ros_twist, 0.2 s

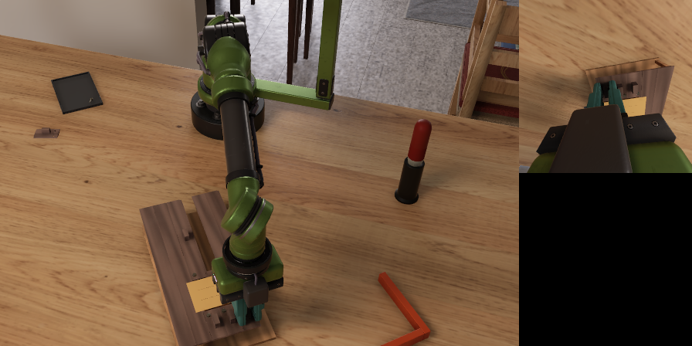R 538 223 63, 0 0 -100, 61 -79 0, 15. Camera 1050 395 856, -70 -21 -68, -29 96 1

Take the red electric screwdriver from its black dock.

twist: {linear: {x: -0.001, y: 0.000, z: 0.008}, angular: {x: 0.00, y: 0.00, z: 0.00}}
gripper: {position: 0.022}
